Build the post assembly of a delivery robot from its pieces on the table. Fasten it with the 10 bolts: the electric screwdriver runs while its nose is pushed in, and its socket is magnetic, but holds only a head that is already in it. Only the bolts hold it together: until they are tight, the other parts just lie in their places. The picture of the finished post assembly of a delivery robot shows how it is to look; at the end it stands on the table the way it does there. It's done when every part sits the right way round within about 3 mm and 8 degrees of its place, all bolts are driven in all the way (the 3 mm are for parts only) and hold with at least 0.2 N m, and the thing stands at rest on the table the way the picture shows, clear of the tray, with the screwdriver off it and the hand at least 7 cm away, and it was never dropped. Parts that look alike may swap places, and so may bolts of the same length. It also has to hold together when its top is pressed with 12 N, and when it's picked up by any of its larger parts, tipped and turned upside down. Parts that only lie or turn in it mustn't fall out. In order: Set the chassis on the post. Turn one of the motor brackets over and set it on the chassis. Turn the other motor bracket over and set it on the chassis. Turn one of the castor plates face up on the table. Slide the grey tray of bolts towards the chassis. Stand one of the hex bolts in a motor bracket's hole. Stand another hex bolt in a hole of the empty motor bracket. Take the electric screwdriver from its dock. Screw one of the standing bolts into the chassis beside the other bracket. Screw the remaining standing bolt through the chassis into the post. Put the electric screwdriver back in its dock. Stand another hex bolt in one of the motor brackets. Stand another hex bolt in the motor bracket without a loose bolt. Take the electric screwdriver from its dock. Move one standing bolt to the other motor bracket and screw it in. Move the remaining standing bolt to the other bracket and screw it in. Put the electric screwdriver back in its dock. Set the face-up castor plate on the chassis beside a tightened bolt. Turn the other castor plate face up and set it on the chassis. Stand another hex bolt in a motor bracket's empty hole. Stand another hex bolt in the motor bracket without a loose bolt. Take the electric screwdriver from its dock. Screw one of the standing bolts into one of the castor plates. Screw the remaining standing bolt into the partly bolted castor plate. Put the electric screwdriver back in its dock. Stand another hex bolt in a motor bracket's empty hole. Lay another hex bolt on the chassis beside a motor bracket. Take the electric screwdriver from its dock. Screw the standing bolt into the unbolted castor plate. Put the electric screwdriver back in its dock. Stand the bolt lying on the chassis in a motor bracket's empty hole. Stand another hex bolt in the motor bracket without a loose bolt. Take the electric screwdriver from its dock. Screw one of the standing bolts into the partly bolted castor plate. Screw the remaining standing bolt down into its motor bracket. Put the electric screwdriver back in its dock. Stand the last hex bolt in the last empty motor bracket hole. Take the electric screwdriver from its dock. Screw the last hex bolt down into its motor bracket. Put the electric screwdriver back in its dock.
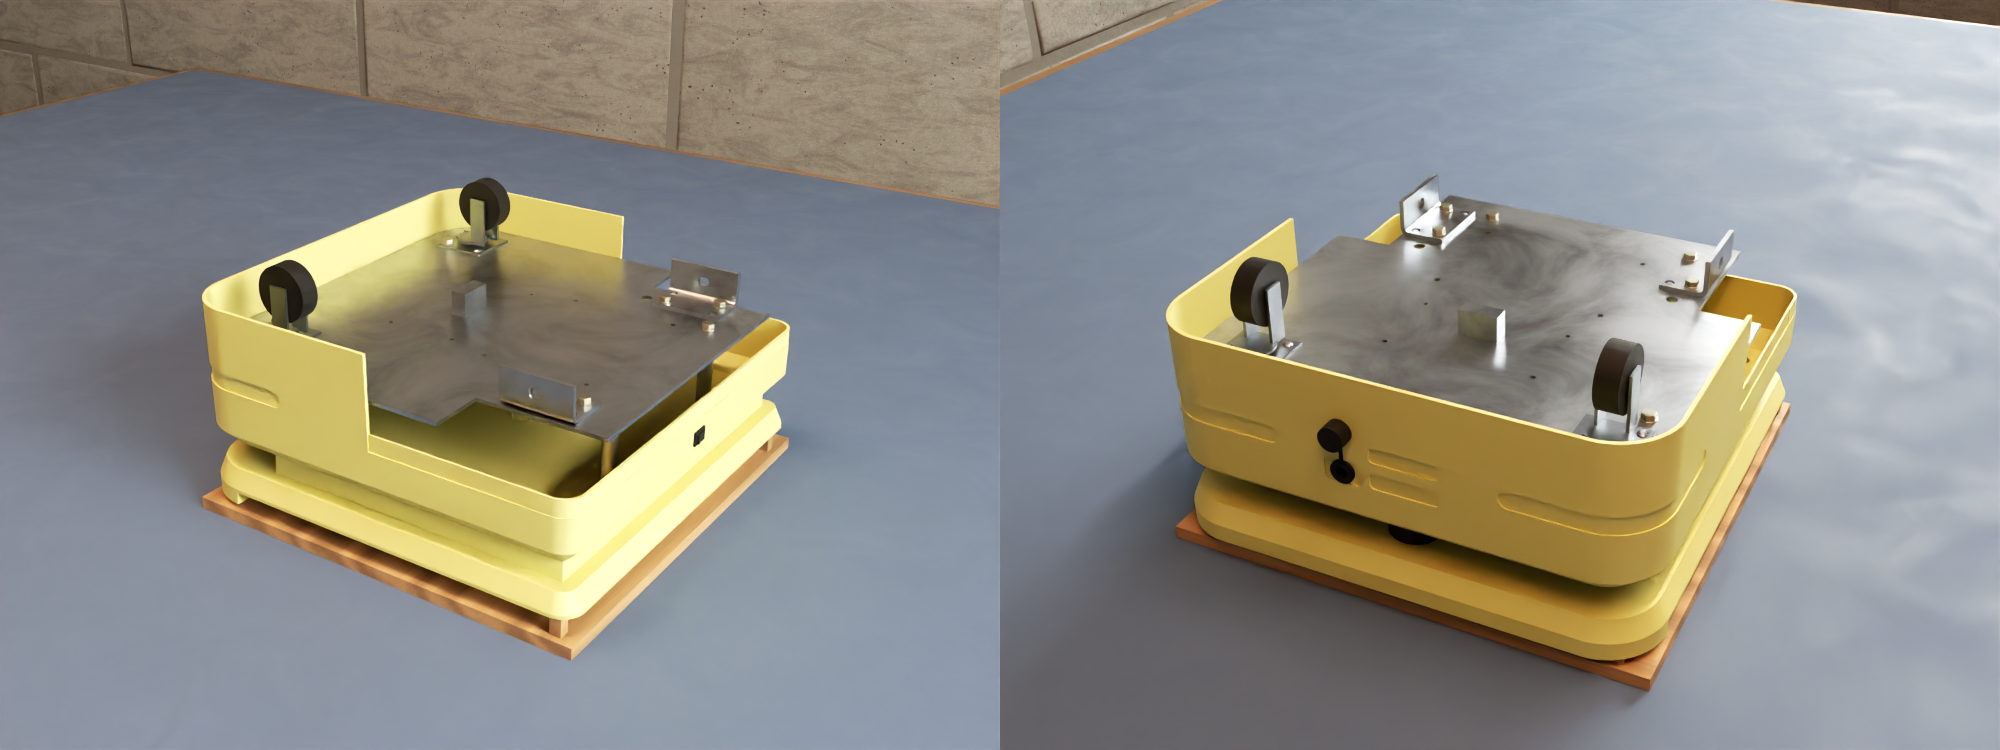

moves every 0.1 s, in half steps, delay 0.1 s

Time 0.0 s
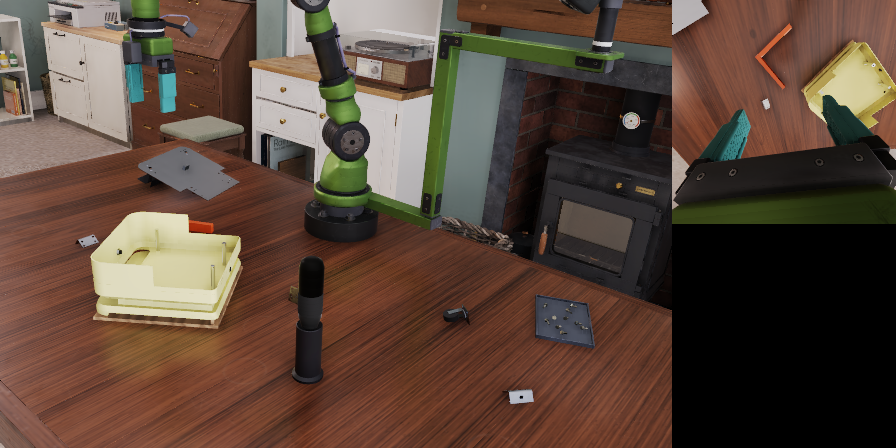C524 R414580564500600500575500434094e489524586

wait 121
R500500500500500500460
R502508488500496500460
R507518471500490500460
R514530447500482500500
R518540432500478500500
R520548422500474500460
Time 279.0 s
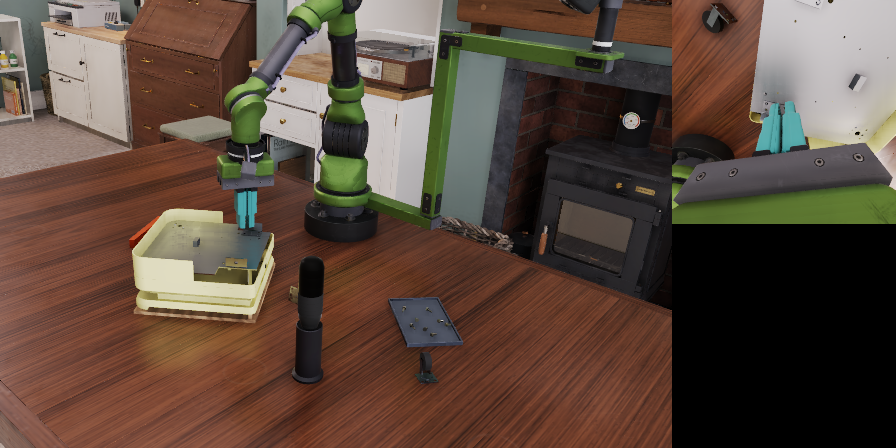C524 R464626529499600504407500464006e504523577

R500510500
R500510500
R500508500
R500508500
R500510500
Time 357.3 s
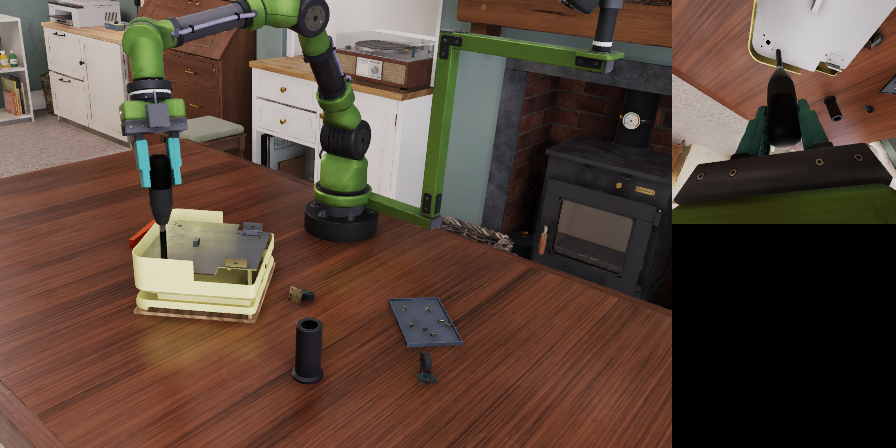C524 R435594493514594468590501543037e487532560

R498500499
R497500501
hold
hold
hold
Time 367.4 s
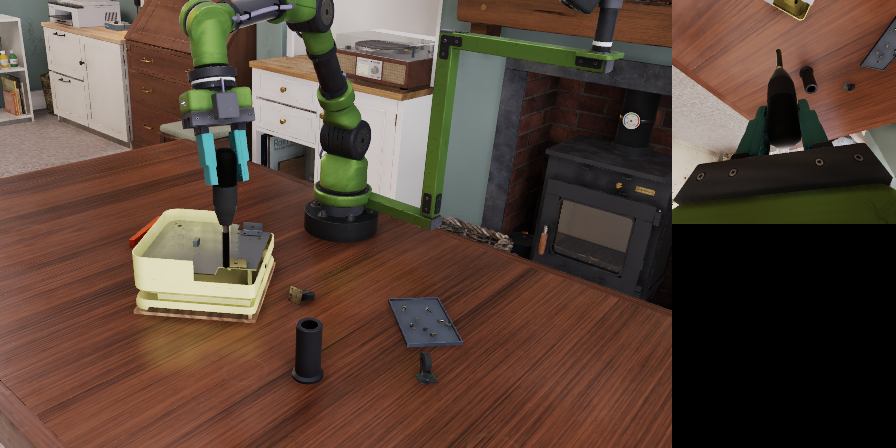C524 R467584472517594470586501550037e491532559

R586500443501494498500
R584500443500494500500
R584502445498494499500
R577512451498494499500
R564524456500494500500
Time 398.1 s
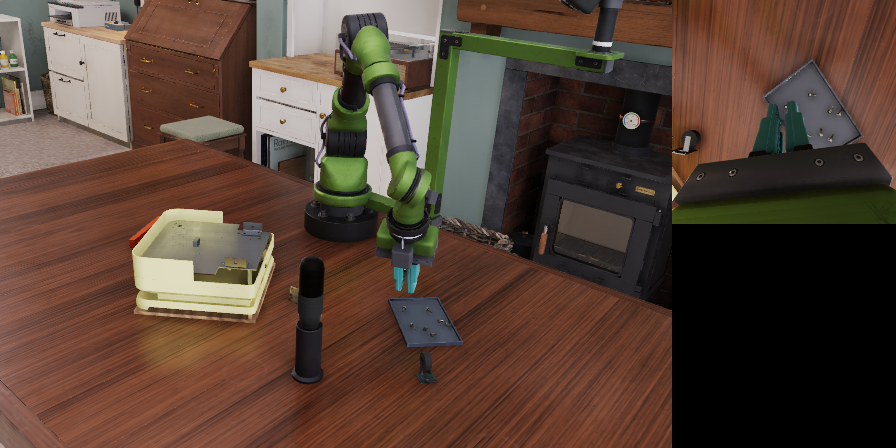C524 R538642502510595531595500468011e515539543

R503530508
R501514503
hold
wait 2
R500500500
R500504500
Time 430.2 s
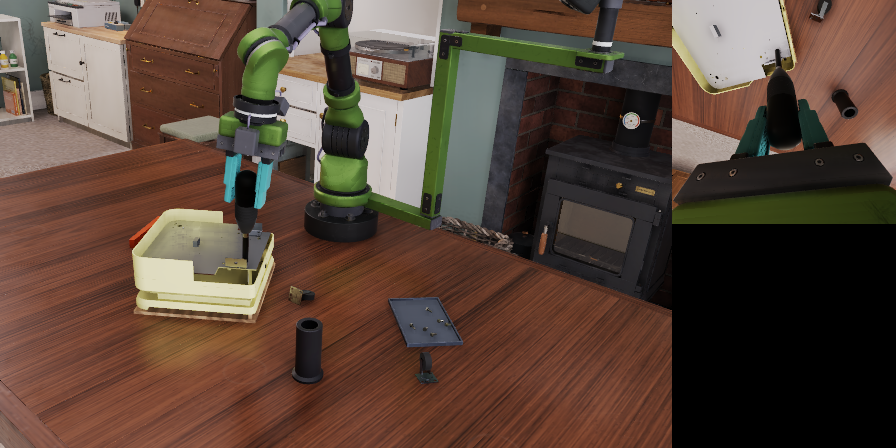C524 R469597485490599496599510487037e499529561

R504498500502464488500
R504498500502464488500
R502498501501464487500
R504498501501464487500
R504500501502464488500
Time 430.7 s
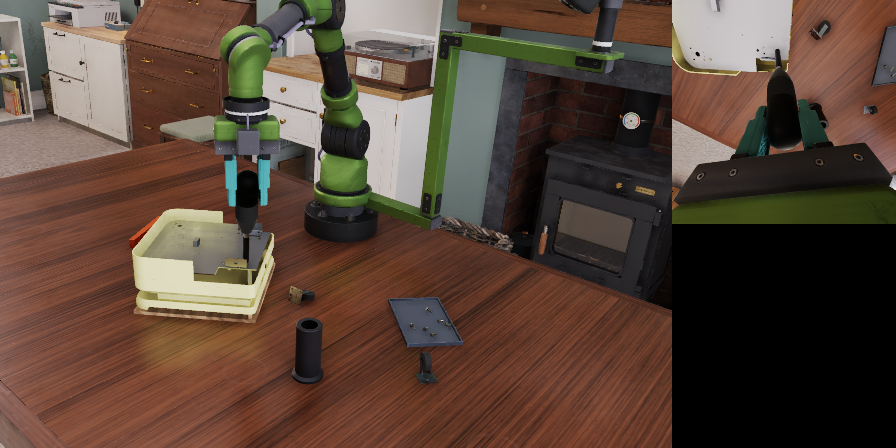C524 R470597486503600497598498521037e495530560

R502498501501472492500
R501496498500486496500
R501492496
R501486496
R499478508490500498500
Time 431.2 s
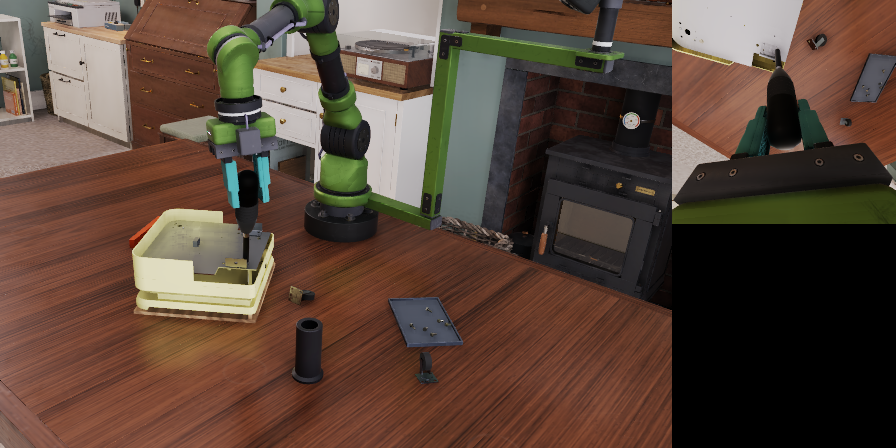C524 R471596486510600499591492540037e493531558

R494468528474500496500
R490464541464502494500
R493464547462502492500
R494474536474500494500
R495486518
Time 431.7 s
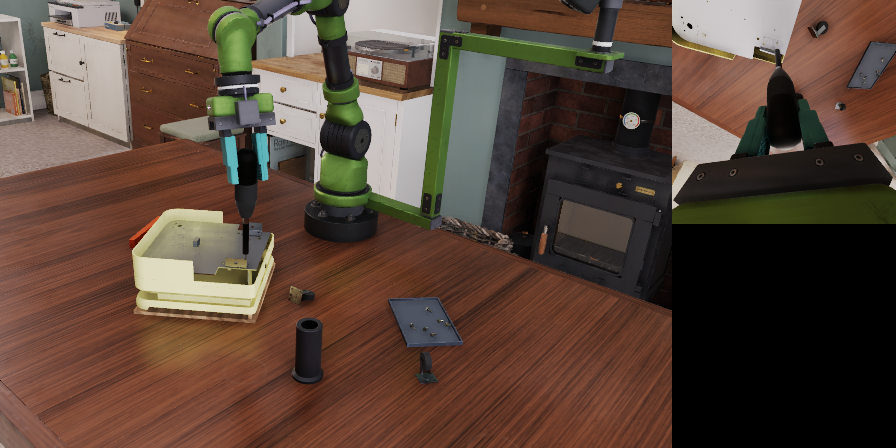C524 R470589493514596475591497540037e498524575

R499496504498500499500
R500498500500500500500
hold
hold
hold
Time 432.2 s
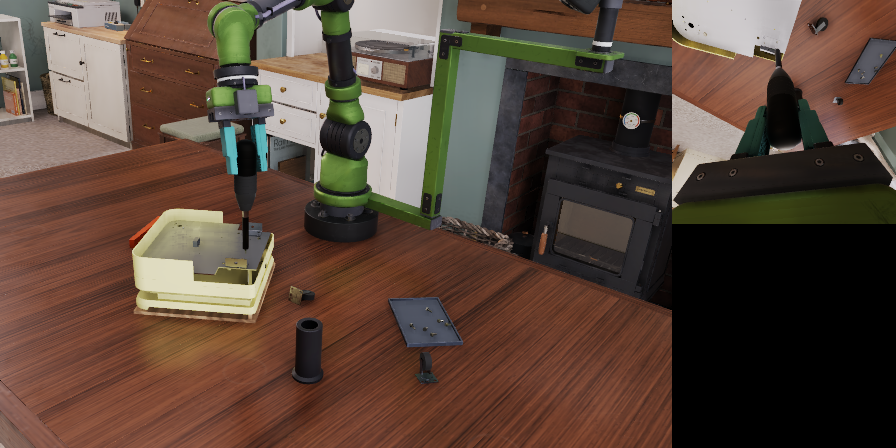C524 R469588495514595471591499541037e500523578

hold
hold
hold
hold
hold
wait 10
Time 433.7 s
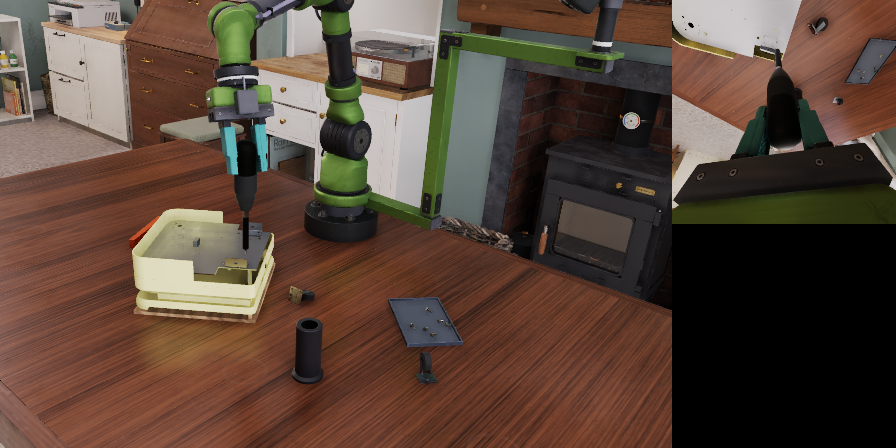C524 R469588495514595471591499541037e500523578

hold
hold
hold
hold
hold
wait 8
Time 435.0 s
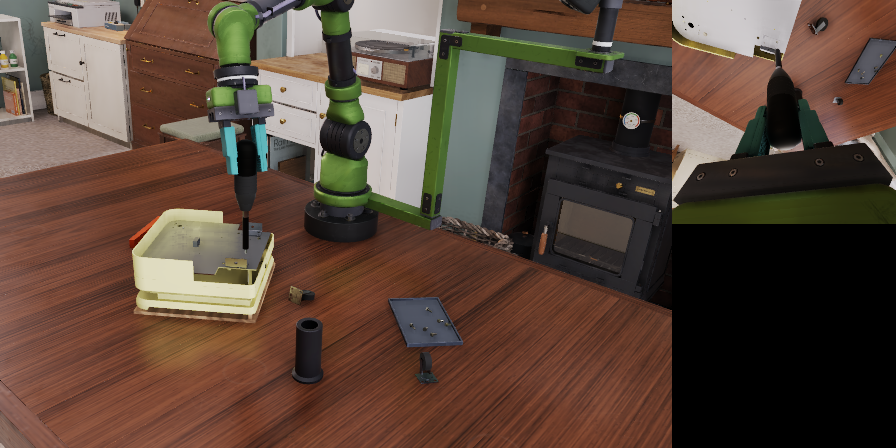C524 R469588495514595471591499541037e500523578

hold
hold
hold
hold
hold
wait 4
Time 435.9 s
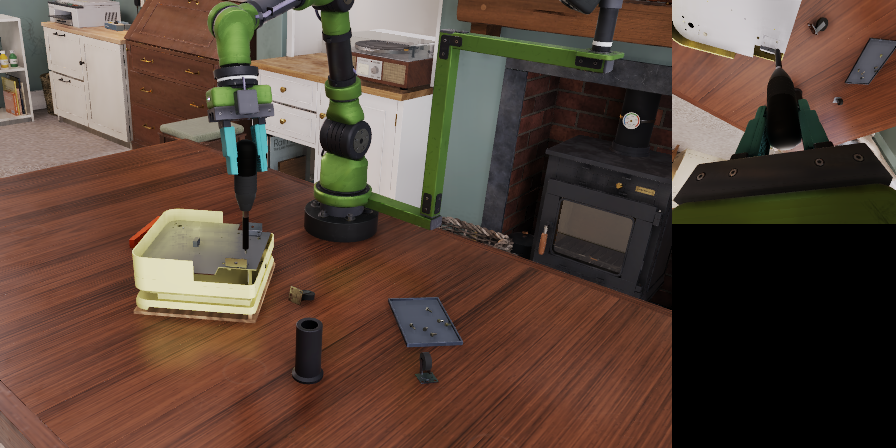C524 R469588495514595471591499541037e500523578

hold
hold
hold
R501496513
R501494535498500499500
R502492561
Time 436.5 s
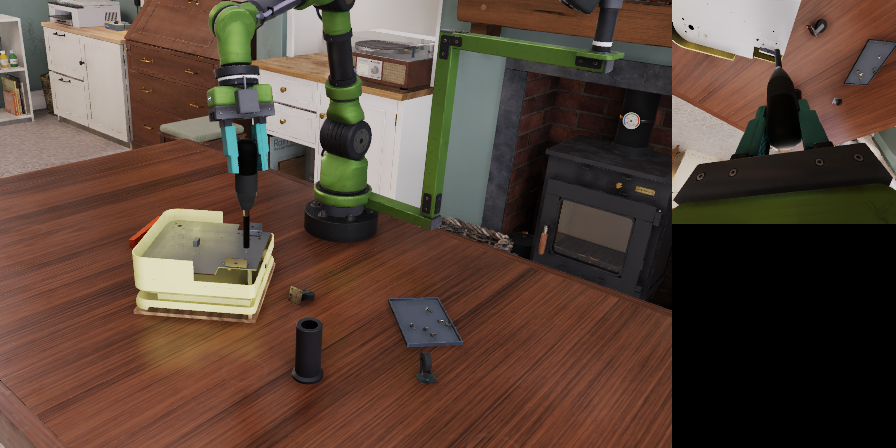C524 R470587497514595471591499541037e501523579

R502492582497500501500
R506492595
R507494599498500499500
R505500592
R505508581498500499500
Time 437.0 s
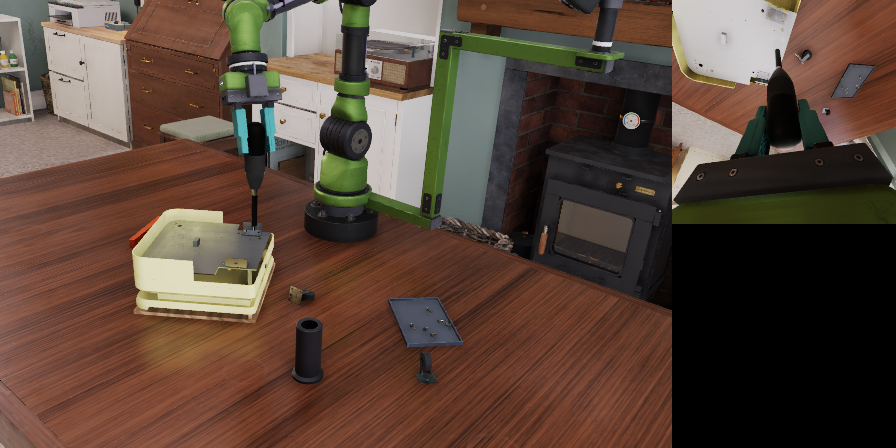C524 R471586519514594468591500540037e513521594

R504516557
R502524529
R499522508
R499512502
R500502500
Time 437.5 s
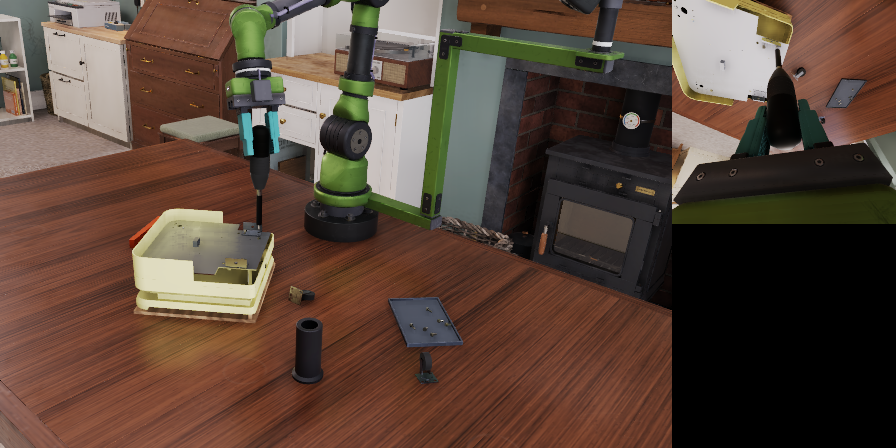C524 R472591529514593468591500541037e519522600

hold
hold
hold
hold
hold
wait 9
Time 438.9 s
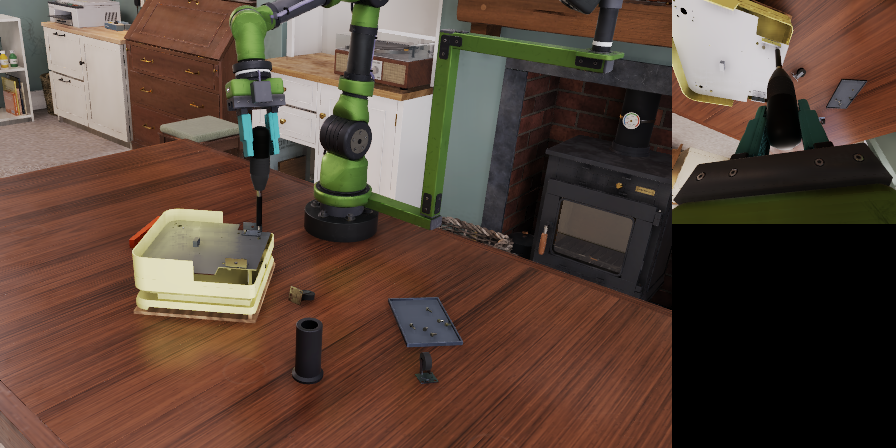C524 R472591529514594468591500541037e519522600

hold
hold
hold
hold
hold
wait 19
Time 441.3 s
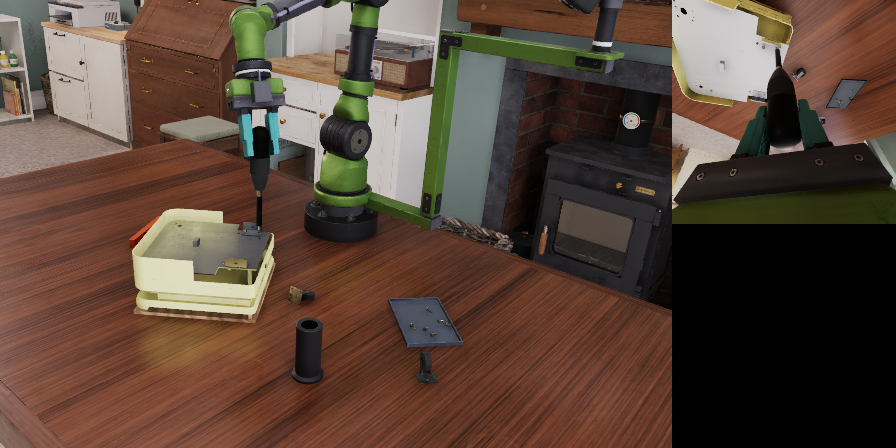C524 R472591529514594468591500541037e519522600

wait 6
R500500500
R497504501
R497508501
R500510500
R499508502
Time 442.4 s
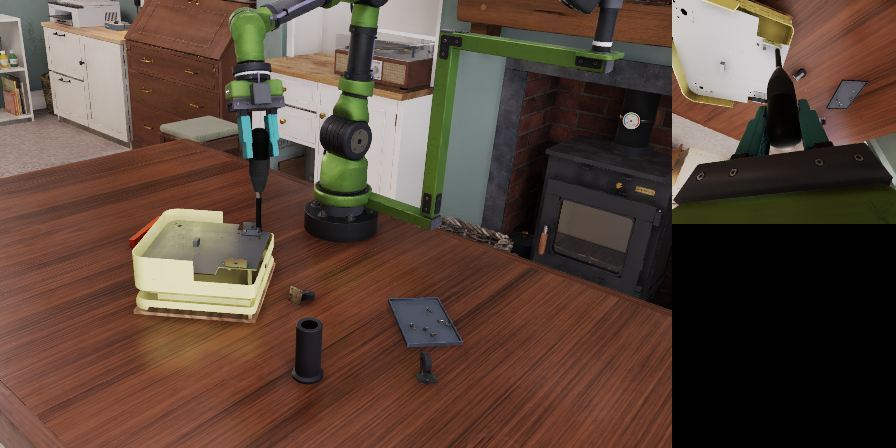C524 R471592529514594468591500541037e519522600

R499504504
R499502504
R499504502
R499506502
R500498500
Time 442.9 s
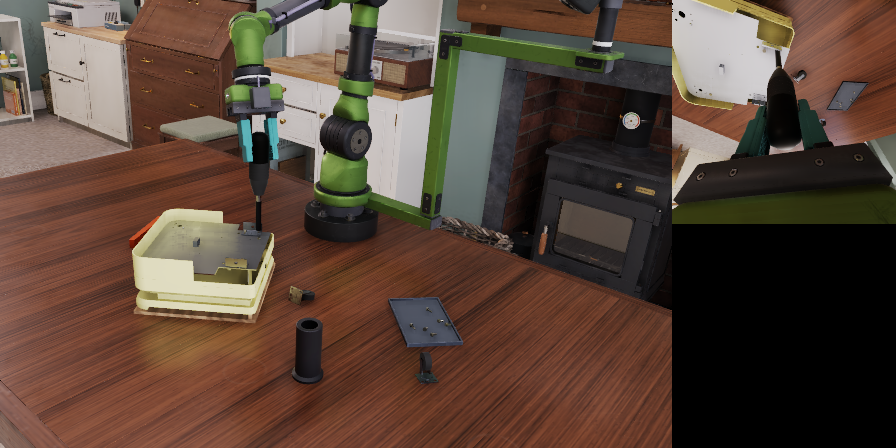C524 R471594530515593467591500541037e519522599

hold
hold
hold
hold
hold
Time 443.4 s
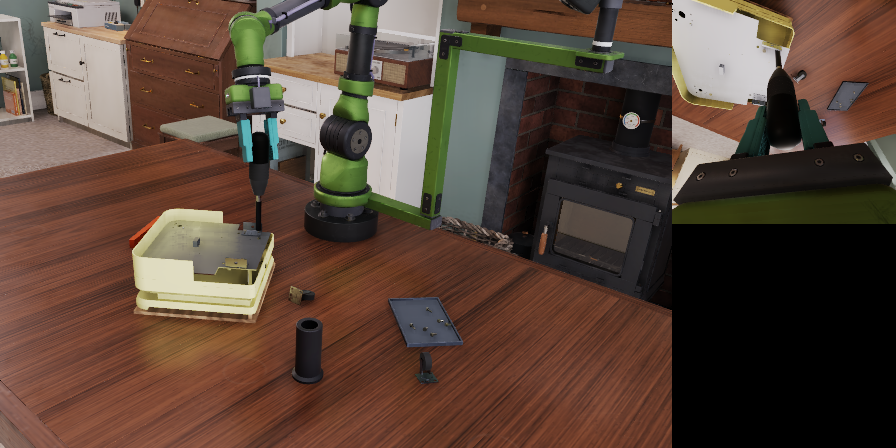C524 R471594530514593468591500541037e519522599

hold
hold
hold
R501498498
R504500495
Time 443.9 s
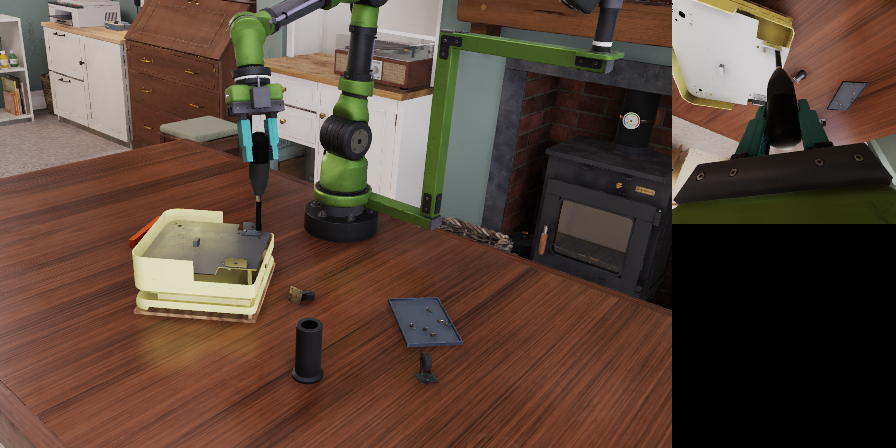C524 R471594530514593468591500541037e519522599

R505500493
hold
R500500500
R495500502
R493498506
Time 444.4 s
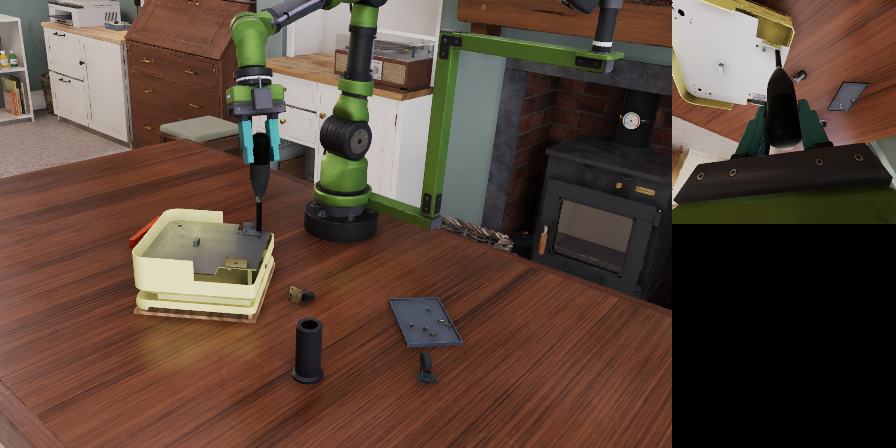C524 R472594529514594468591500541037e518522599

R496498505
hold
R500500500
R501500498
hold
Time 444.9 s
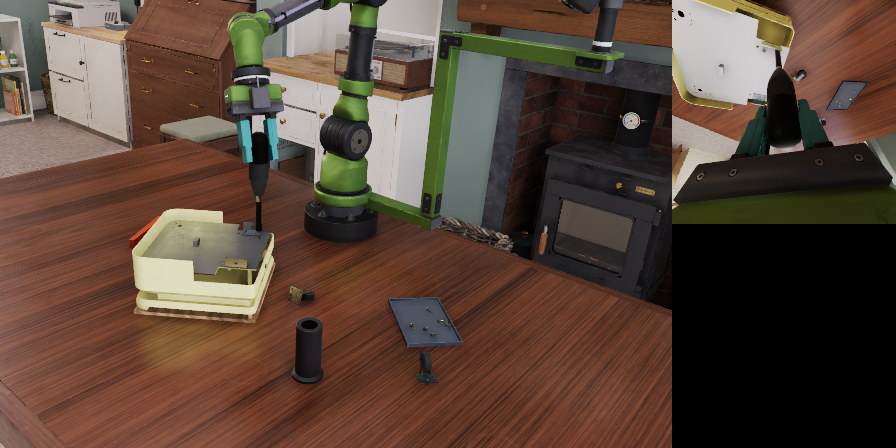C524 R471594530515593467591500540037e518522599

hold
hold
hold
hold
hold
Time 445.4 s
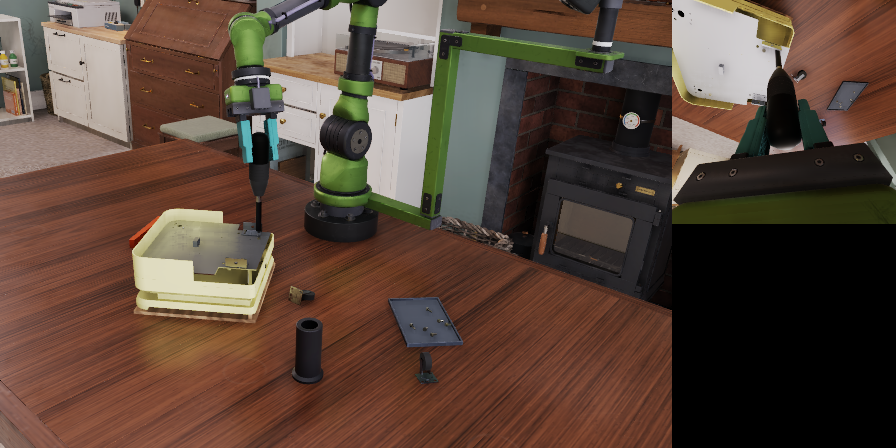C524 R471594529515593468591500541037e518522599

hold
hold
hold
hold
hold
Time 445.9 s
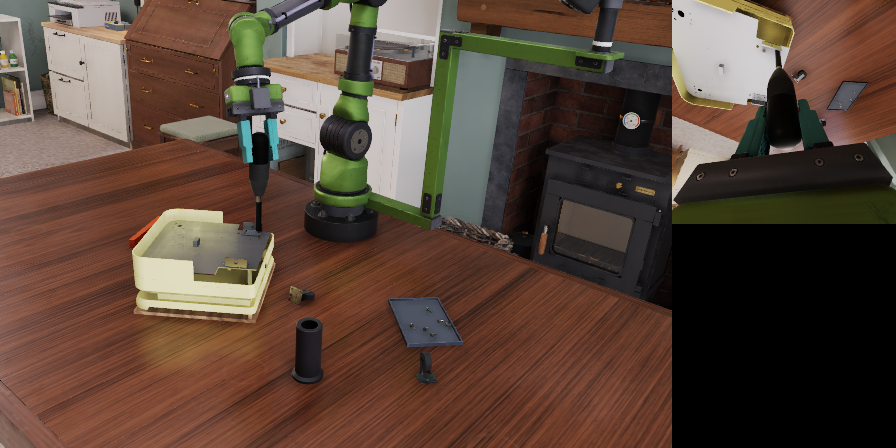C524 R471594529515593468591500541037e518522599

hold
hold
hold
hold
hold
R500502500
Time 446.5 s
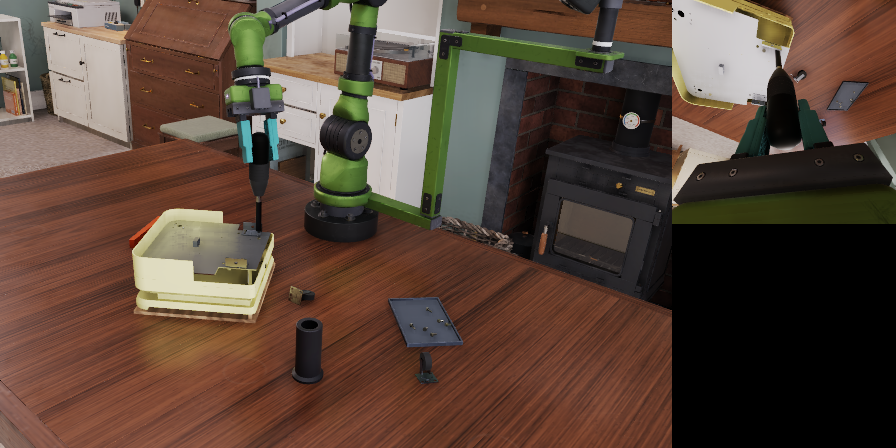C524 R471594529515593468591500541037e518522599

R500504500
R500506500
R500508500
hold
hold
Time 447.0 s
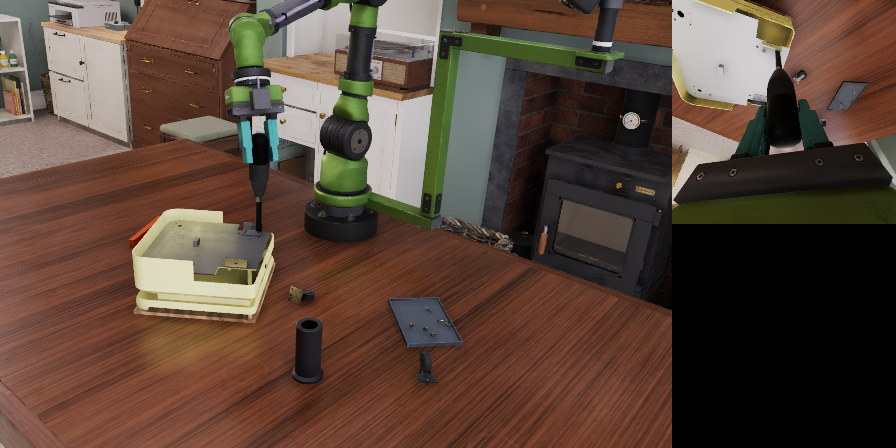C524 R471595529515594468591500540037e518522599

R500506500
hold
hold
R500506500
hold
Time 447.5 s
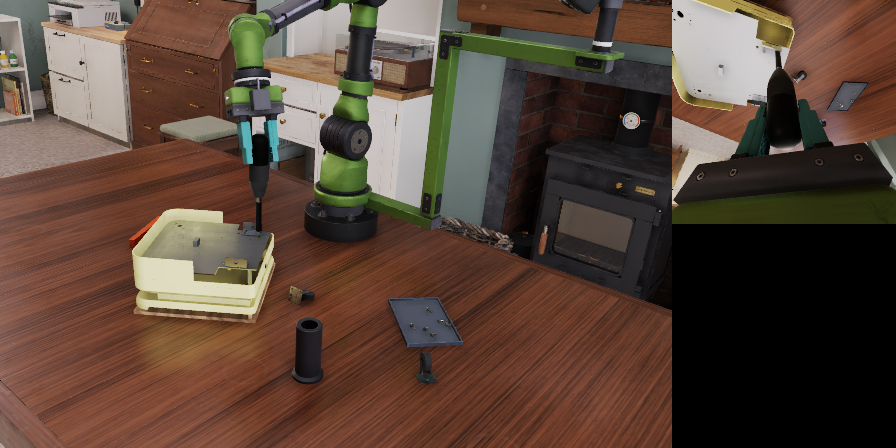C524 R471595529515594468591500540037e518522599

R500508500
hold
R500506500
hold
hold
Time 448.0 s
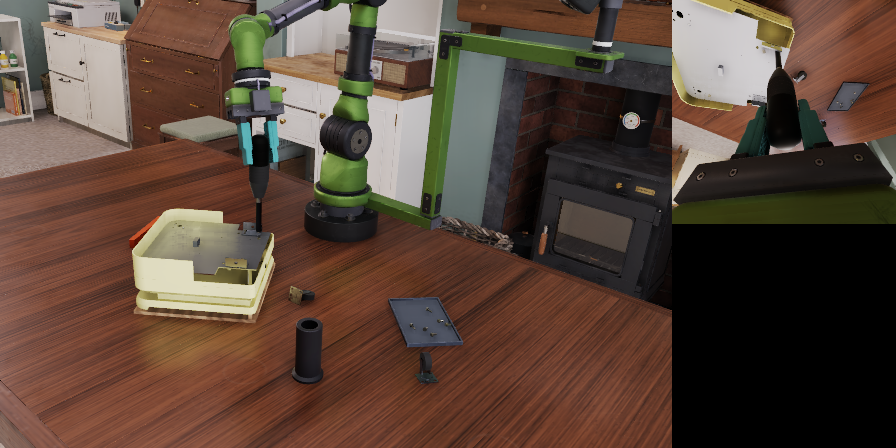C524 R471595529515594468591500540037e518522599

R500506500
R500508500
hold
hold
hold
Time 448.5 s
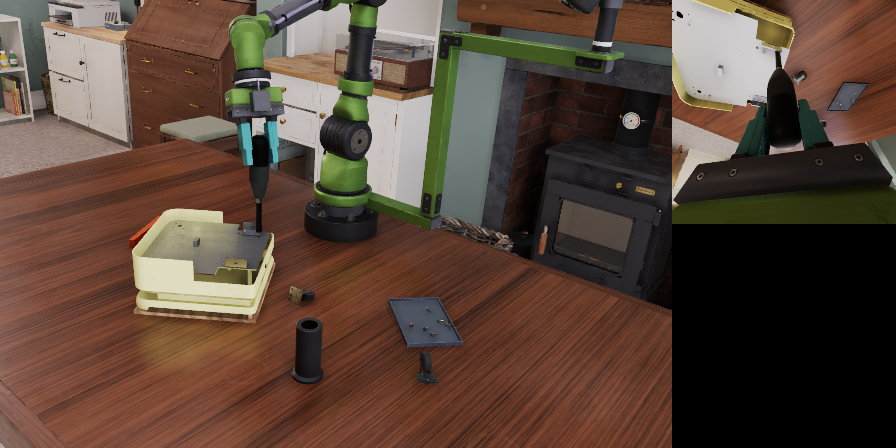C524 R471595529515594468591500540037e518522599

hold
hold
hold
hold
R500508500
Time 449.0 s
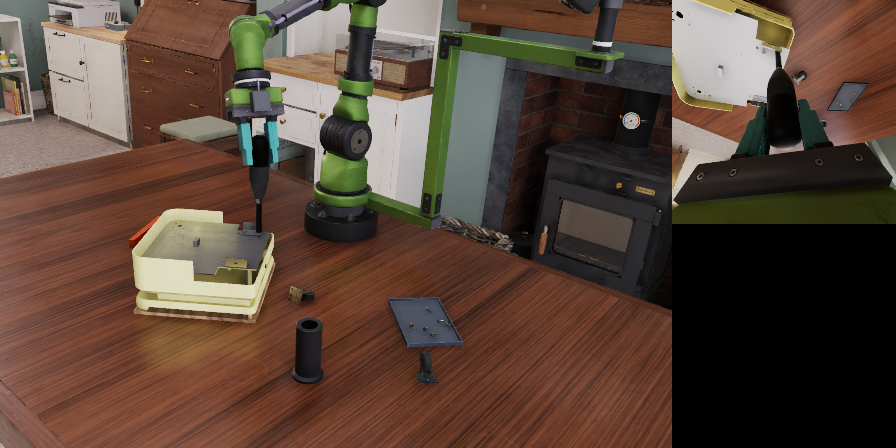C524 R471595529515594468591500540037e518522599

hold
R500506500
hold
hold
hold
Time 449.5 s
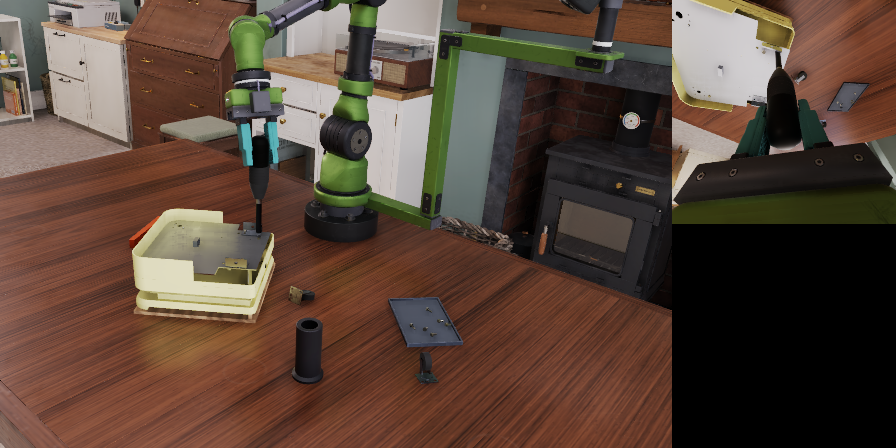C524 R471596529515594468591500540037e518522599

hold
R500508500
hold
hold
hold
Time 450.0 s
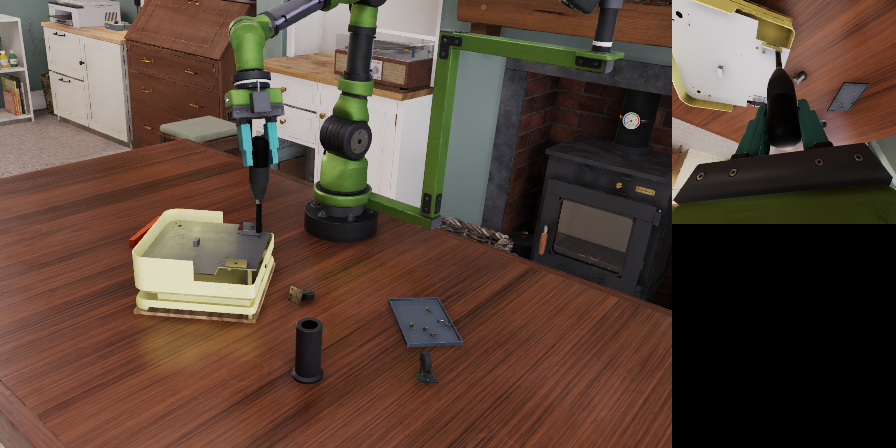C524 R471596529515594468591500541037e518522599

hold
hold
hold
hold
Re483500515
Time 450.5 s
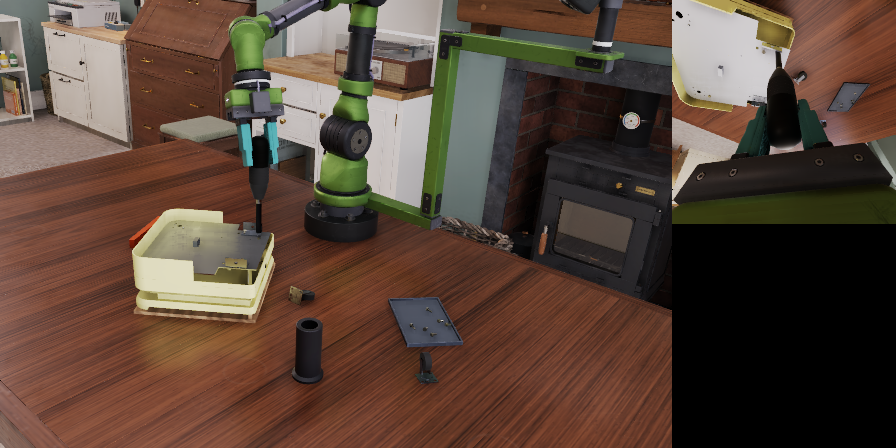C524 R471596529515593468591500541037e518522599

R500502500
R500492500
R500480500
R500472500
R500466500
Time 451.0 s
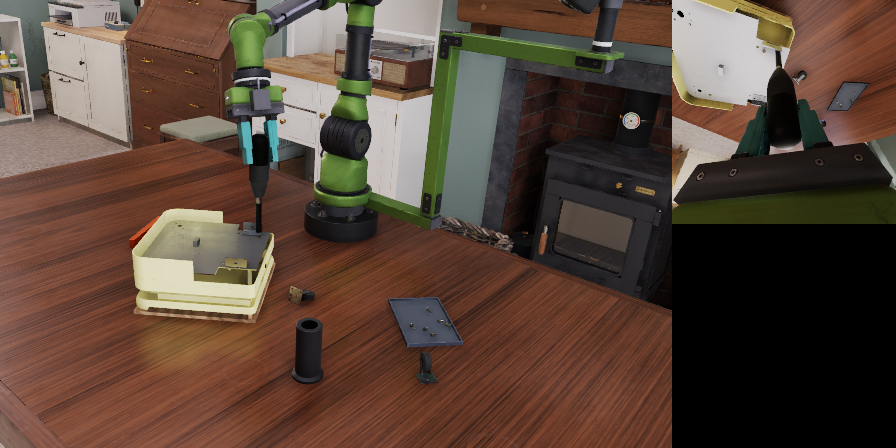C524 R471594529514594468591500540037e516522601

R500472500
R500482500
R500492500
hold
R500498500
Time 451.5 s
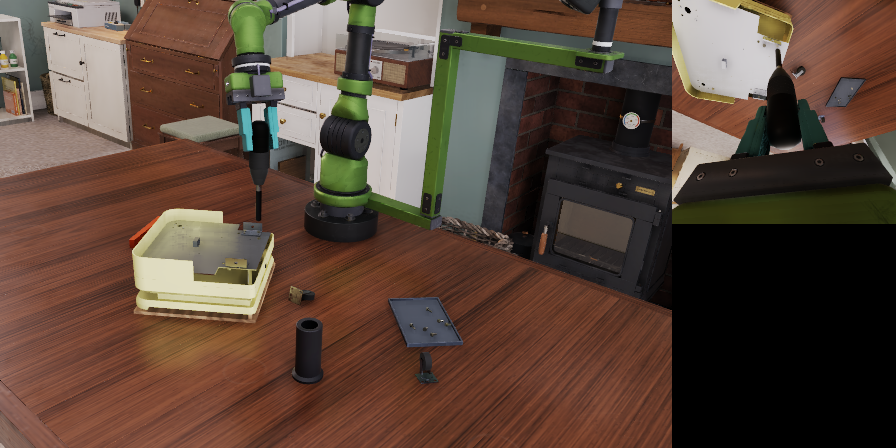C524 R471589529514594468591500541037e517522602

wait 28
R500496500500502500500
R499488502497508501500
R499484504496516500500
R497488507493524502500
R494492510491532501500
R492496514489536500500
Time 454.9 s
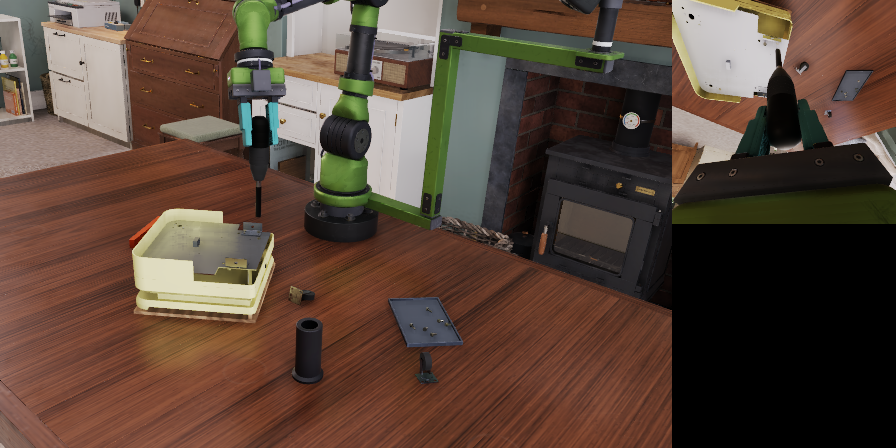C524 R471586530510593464595502530037e520522605

R489500517489536500500
R491502518487536499500
R491502518486536499500
R490502520484536496500
R489504522484534496500
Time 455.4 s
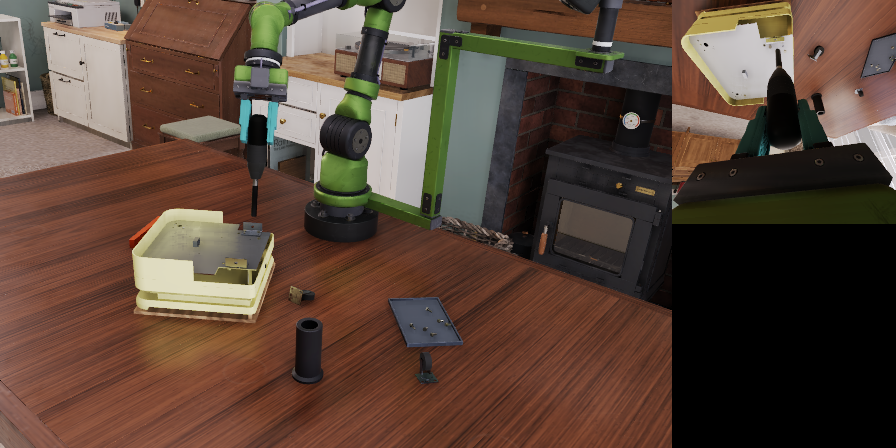C524 R468587534496588452600503497037e529526612

R489504522484534496500
R491504522482532495500
R492504521482528495500
R493504519484524496500
R497504514489518496500
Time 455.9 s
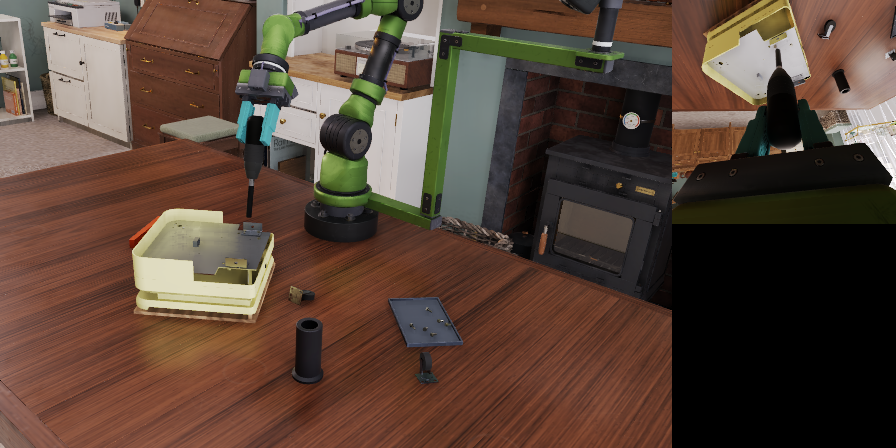C524 R466588540483580442595496468037e539530617

R498502510493512497500
hold
R499498502500502500500
hold
hold
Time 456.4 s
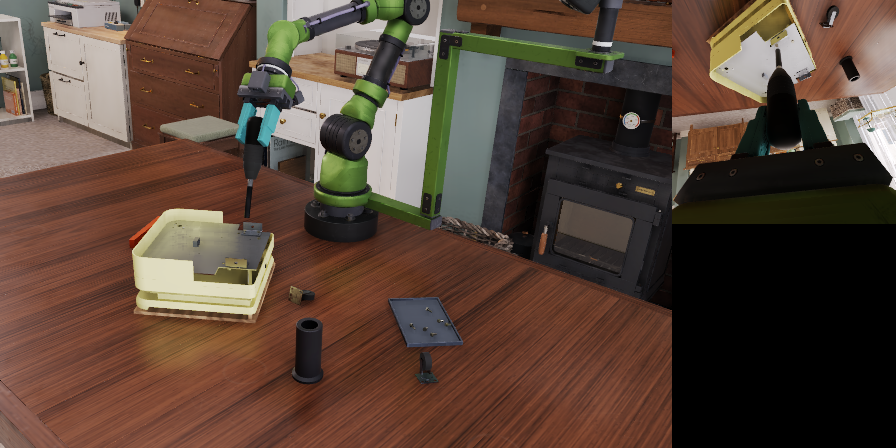C524 R465589542479577439591492459037e542532619

Re484502524
hold
hold
hold
hold
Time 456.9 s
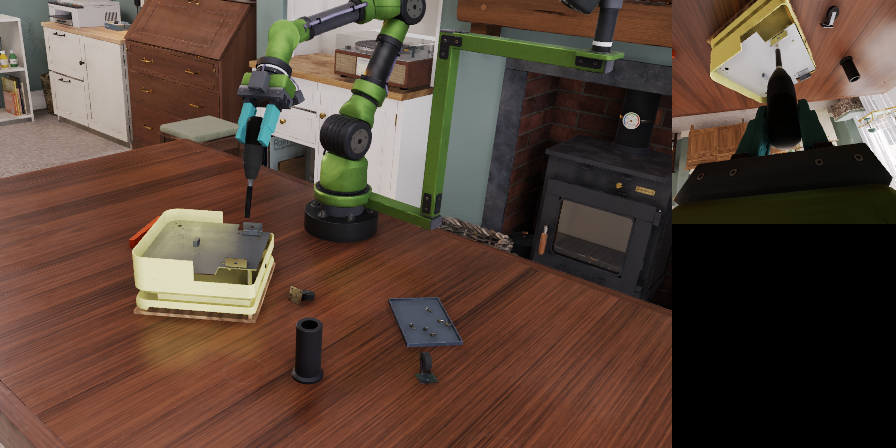C524 R465589542479577439591492459037e540533622

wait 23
R492502499500498496500
R482506497499496491500
R478510496499496487500
R481512495499496487500
R487512495499498491500
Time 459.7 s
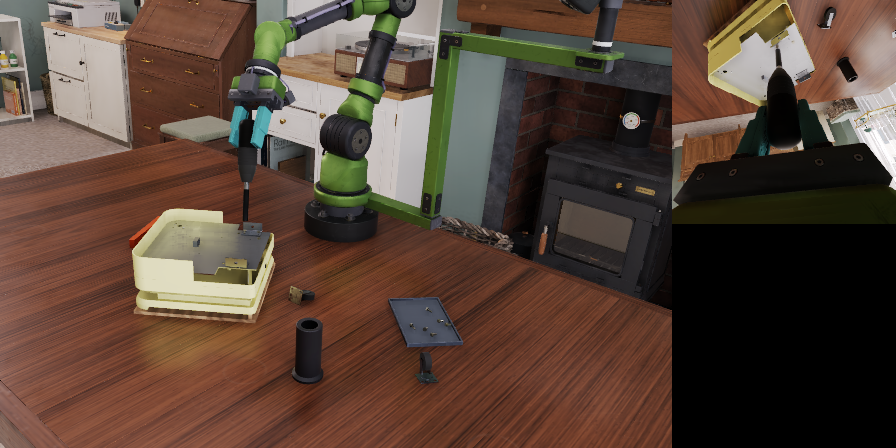C524 R462591541486578439591485461037e534529619

R493512495500498496500
R497510497
R499508497
R501506498
hold
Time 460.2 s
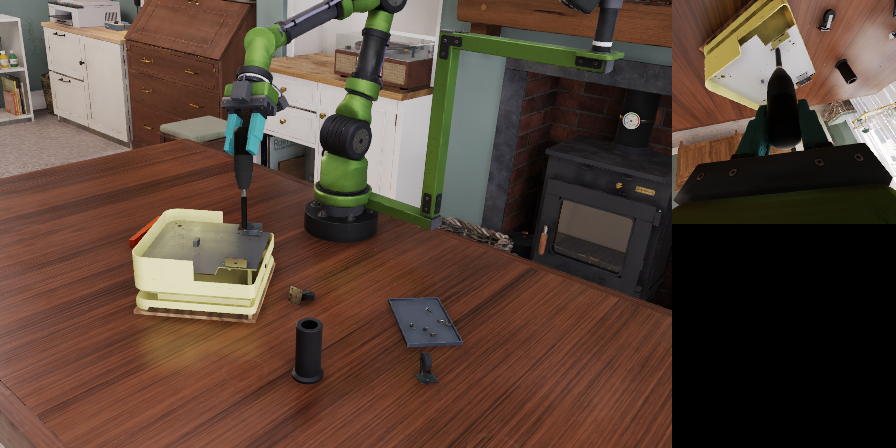C524 R460594540489578438591483462037e529527616

R501502498
R500502500
R503502499499490502500
R503500499499474508500
R505500498498466512500
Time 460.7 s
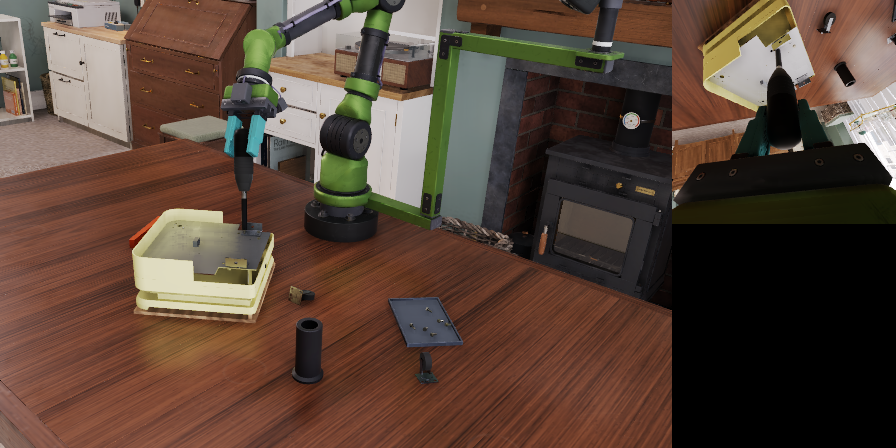C524 R461595540491578438593484467037e528527616

R505500498498464512500
R505500498498464512500
R504502500498462512500
R504502500497462514500
R504502500497464514500
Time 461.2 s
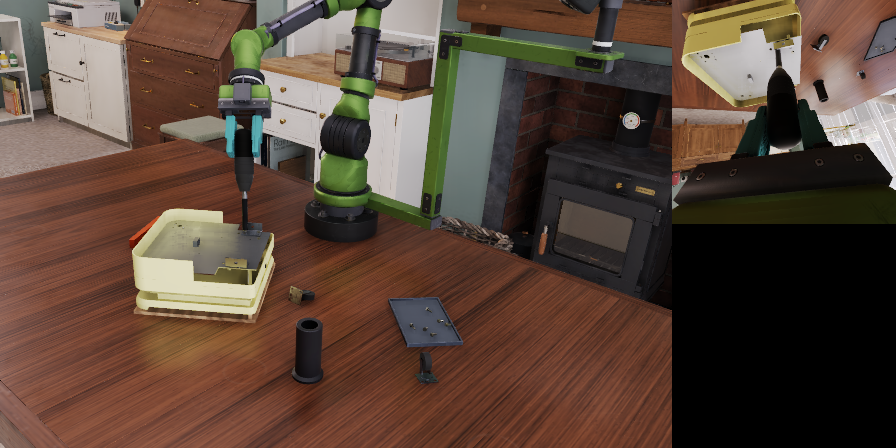C524 R462595540504577436600495501037e522526617

R504500500498464512500
R504500500498464512500
R504502500499464513500
R504502500498464512500
R504502501498462512500
